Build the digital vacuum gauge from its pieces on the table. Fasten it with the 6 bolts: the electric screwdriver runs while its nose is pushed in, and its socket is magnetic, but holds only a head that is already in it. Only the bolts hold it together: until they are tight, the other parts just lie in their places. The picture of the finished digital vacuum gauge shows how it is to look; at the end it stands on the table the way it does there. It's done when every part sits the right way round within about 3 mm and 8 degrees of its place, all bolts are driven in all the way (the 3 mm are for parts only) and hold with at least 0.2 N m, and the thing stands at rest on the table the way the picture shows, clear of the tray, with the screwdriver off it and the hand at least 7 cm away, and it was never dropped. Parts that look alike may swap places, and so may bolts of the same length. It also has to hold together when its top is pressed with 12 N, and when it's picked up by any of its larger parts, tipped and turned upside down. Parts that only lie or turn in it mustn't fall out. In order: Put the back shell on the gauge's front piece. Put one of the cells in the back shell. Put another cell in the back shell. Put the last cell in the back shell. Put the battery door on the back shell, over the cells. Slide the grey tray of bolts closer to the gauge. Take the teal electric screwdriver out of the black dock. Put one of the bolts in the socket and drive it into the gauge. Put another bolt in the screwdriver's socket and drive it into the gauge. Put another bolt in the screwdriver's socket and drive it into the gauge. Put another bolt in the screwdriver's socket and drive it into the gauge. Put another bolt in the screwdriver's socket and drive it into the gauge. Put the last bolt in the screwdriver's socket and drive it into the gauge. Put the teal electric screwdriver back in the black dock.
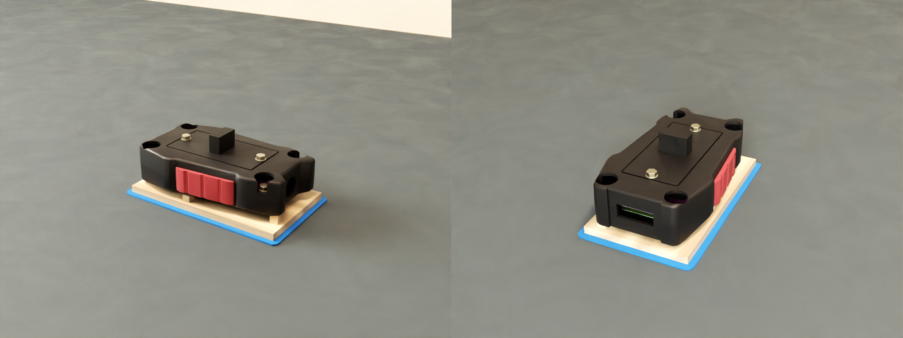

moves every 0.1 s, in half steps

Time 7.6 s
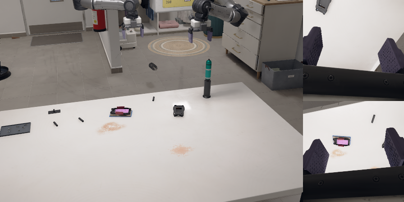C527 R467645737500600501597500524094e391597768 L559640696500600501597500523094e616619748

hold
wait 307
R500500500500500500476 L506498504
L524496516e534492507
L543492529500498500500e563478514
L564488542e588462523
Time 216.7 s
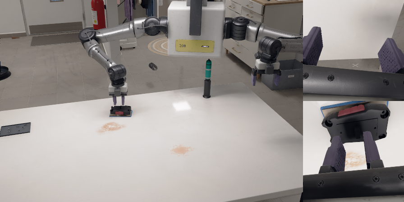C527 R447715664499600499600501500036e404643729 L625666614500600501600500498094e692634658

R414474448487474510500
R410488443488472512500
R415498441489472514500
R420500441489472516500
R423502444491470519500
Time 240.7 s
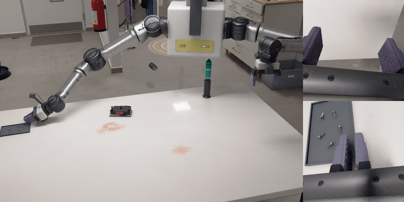C527 R326727641412541477474500597009e414667705 L624666614500600501600500498094e692634658

R504506500501500497500
hold
hold
hold
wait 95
R508504499
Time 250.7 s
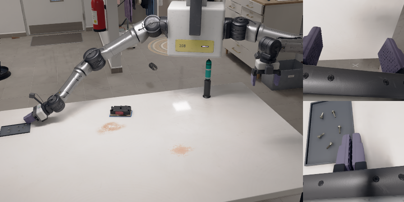C527 R326727641412542477474500597002e414667705 L624666614500600501600500498094e692634658

R513504499500504496500
R520504500502508495500
R522506499502508495500
R522506499502508495500
R524508500501508493500
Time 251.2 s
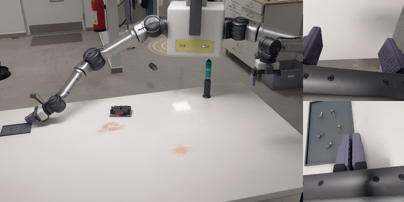C527 R328727641412544482480500598003e413666705 L624666614500600501600500498094e692634658

R528508499501510493500
R535508500502512488500
R539510500502514488500
R541510499500514489500
R542512497502514488500
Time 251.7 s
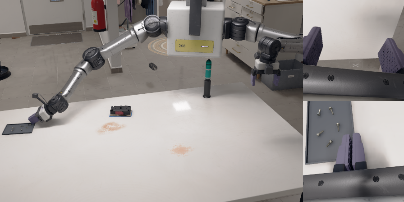C527 R333727642413549492491500600002e413666706 L624666614500600501600500498094e692634658

R543512499502514488500
R547512497501512487500
R551512497500514485500
R556512499500516480500
R557512497501516482500
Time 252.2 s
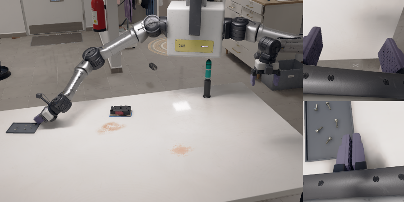C527 R341727642418557504505500600003e413665705 L624666614500600501600500498094e692634658

R556512498499514483500
R556512498499514483500
R558512499498514481500
R557512497497512484500
R558512499496512482500
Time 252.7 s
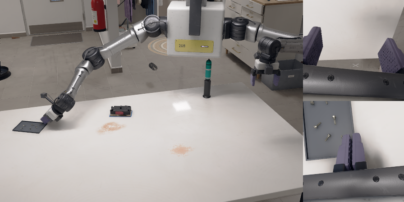C527 R351727642426566514519501598003e413665705 L624666614500600501600500498094e692634658

R556514498496510482500
R556512498497510484500
R556512499497510484500
R558512499498508481500
R555512500496508482500
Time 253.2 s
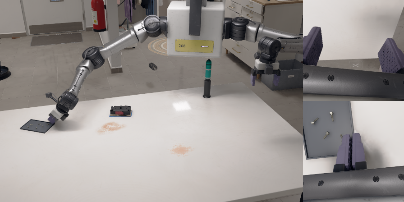C527 R360727642436575519529501596003e413665706 L624666614500600501600500498094e692634658

R555512500498508486500
R557512501502508488500
R556510499501508493500
R556510499500506496500
R556510499500506496500
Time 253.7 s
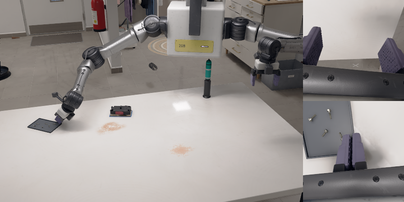C527 R370727642441578522537502593003e413665707 L624666614500600501600500498094e692634658

R556508499502506495500
R555508500502506495500
R554508498500504496500
R546510500501504493500
R522498499501504497500
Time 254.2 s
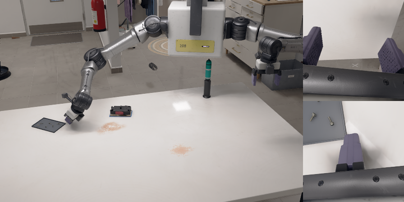C527 R383729642444578526542500591000e413667707 L625666614500600501600500499094e692634658

R489498500500500500500
hold
R496502502500498500500
hold
hold
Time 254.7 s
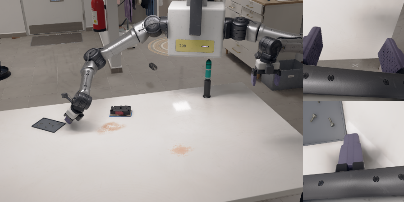C527 R381728642443578526541500591000e413667707 L625666614500600501600500498094e692634658

hold
R498500501500500500514
R500500500500500500510
hold
hold
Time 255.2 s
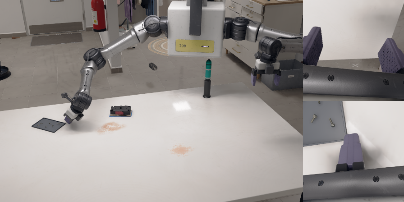C527 R381728642443578526541500591000e413667707 L625666614500600501600500498094e692634658

hold
hold
hold
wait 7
R500496500
R501492502500500500540
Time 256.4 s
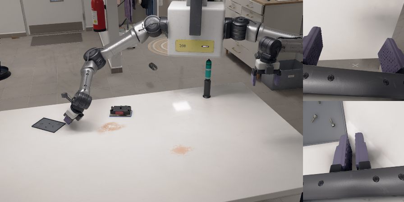C527 R381728642443578525541500591010e413667707 L625666614500600501600500498094e692634658

R500486500500500500540
R500484500500500500540
R502480499500500500540
R504476498500500500540
R506476498500500500537
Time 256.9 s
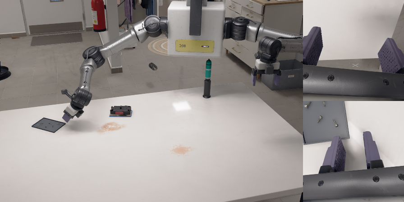C527 R382723642443578525541500591036e412665708 L625666614500600501600500498094e692634658

R506478498
R506482498
R504484498
R504488498
R504490498
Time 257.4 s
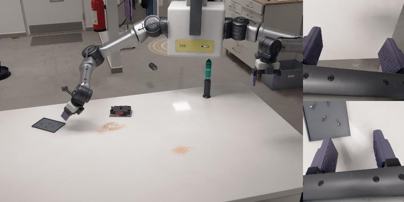C527 R383718641443578525541500591060e411663708 L625666614500600501600500498094e692634658

hold
hold
hold
hold
R499500498
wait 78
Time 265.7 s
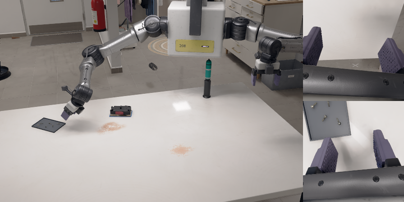C527 R383718641443578525541500591060e411663708 L625666614500600501600500498094e692634658

R497494499497504499460
R490482498493510499460
R485476496487522495460
R484482494476538491500
R484490494469550489460
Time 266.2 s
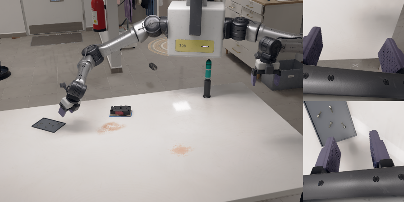C527 R380714640453584525560510579045e411662708 L624666614500600501600500498094e692634658

R484496494469556489461
R486496493471558489500
R486496493471558489500
R486496493471558489500
R486496493471558489500
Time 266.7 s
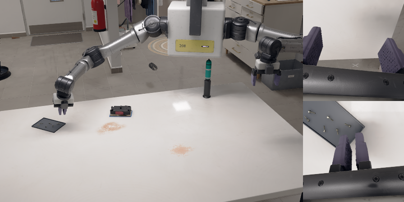C527 R377713638476595520593517533010e412664706 L625666614500600501600500498094e692634658

R488496492473560488500
R486496493475562487500
R484496494476562489500
R483496492477560488500
R485498491479554487500
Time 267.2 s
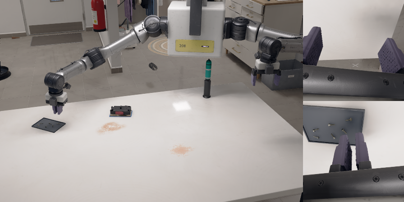C527 R373712636496600506597506474010e413665705 L625666614500600501600500498094e692634658

R486496493484544489500
R489496496491528493500
R495498498495512498500
hold
hold
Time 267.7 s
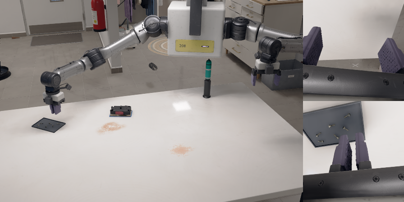C527 R371711635500600500591500458010e413666704 L625666614500600501600500498094e692634658

hold
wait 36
R504510500
R511532500
R520554500
R526566500
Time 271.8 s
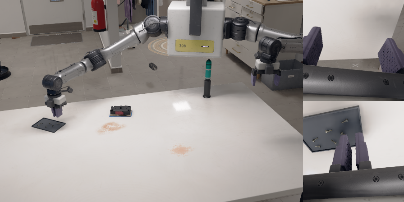C527 R373717635500600500591500458010e415669705 L624666614500600501600500498094e692634658

R524562500
R513550501500498500500
R504534500
R501520502
R501514502
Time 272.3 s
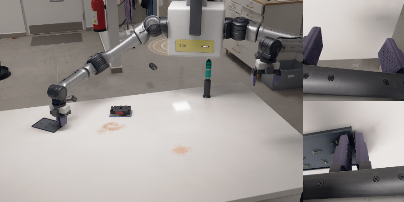C527 R376729635500600500591500459010e417674705 L625666614500600501600500498094e692634658

R500510500
R500506500
hold
hold
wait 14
R500502500
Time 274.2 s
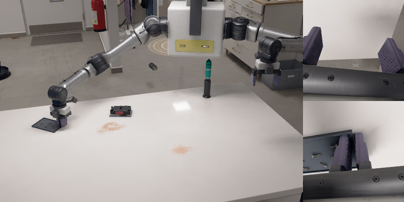C527 R376731635500600500591500459010e418674705 L625666614500600501600500498094e692634658

R500504500
hold
R500502500
R500502500500500500489
hold
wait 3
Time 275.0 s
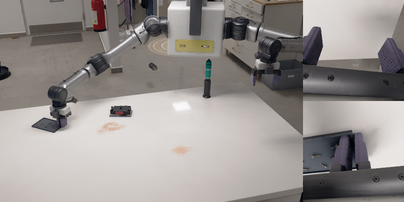C527 R376731635500600500591500459004e418674705 L624666614500600501600500498094e692634658

hold
R500502500500500500500
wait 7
R499500498
R499498498
R506496498
R515494495
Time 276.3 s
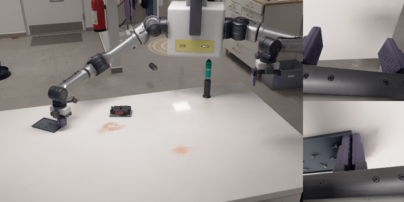C527 R377731635500600500591501458003e418674705 L624666614500600501600500498094e692634658

R526494491
R537496486
R548496481
R555496476
R556496478
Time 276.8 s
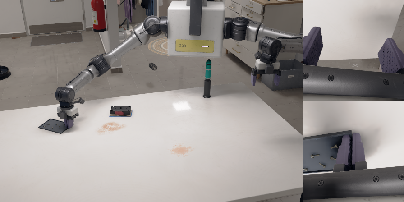C527 R388731631500600500591500458003e419677706 L625666614500600501600500498094e692634658

R556496478
R556496478e506508498
R558496477
R555496476
R553496477
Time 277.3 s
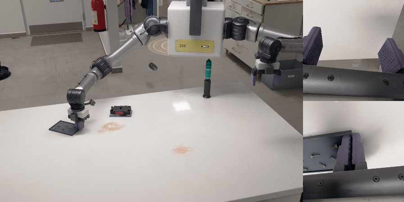C527 R403730626500600500591500458003e421680705 L625666614500600501600500498094e692634658

R555496476
R555496476
R553496477
R553498477
R554498479
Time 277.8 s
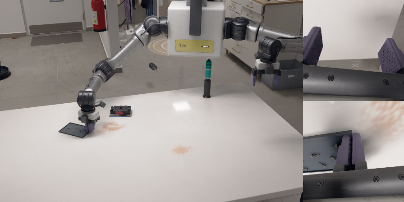C527 R417730621500600500591500458003e425684702 L624666614500600501600500498094e692634658

R557498482
R557496482
R555496480
R552496479
R554496479
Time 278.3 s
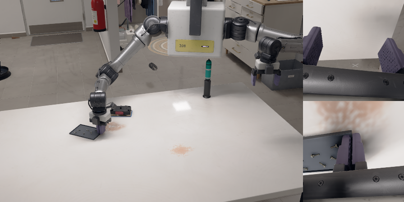C527 R431730616500600500591500458003e430687698 L624666614500600501600500498094e692634658

R558496477
R558496477
R556492478
R557492480
R557494480
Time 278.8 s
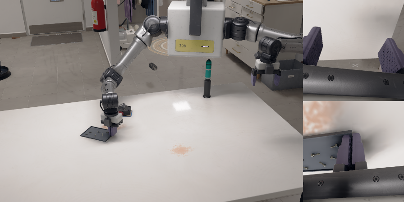C527 R446729611500600500591500458003e436691692 L624666614500600501600500498094e692634658

R558496477
R557498475
R556500478
R551498482
R542496486
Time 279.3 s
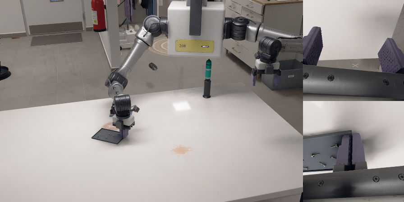C527 R461729606500600500591500458003e444694685 L625666614500600501600500498094e692634658

R530498489
R521498493
R513500494
R506502498
R502502499
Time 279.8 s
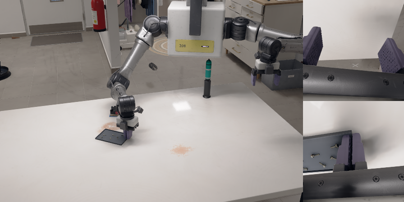C527 R464730605500600500591500458003e447695683 L624666614500600501600500498094e692634658

R502502499
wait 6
R500498500
R500500500500500500514
R497506499500500500507
hold
hold
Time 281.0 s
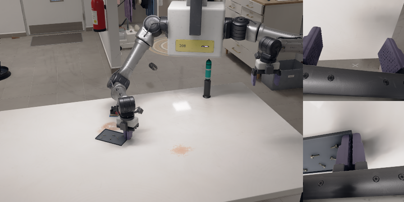C527 R464731604500600500591500458007e447695684 L625666614500600501600500498094e692634658

hold
hold
hold
hold
hold
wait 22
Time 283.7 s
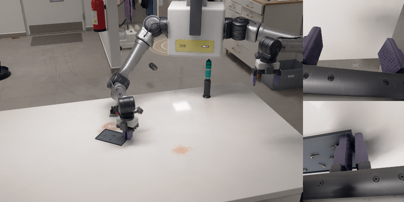C527 R464731604500600500591500458009e447695683 L625666614500600501600500498094e692634658

hold
hold
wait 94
Re487490501
R500504500e469474498
Re458462494
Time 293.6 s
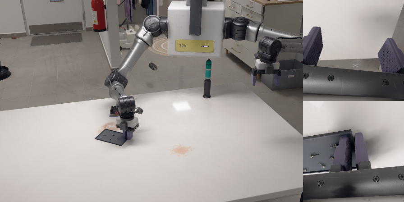C527 R464731604500600500591500458010e444692683 L624666614500600501600500498094e692634658

Re456456493
Re459454492
Re463452490
Re464452487
R501504502e468452486
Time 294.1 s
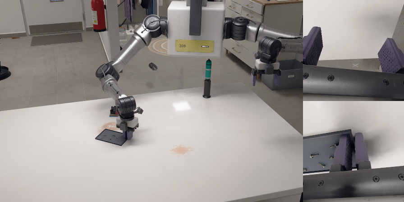C527 R464731604500600500591500458009e434680680 L624666614500600501600500498094e692634658

Re472452486
Re477450486
Re480452485
Re484452483
Re487456484
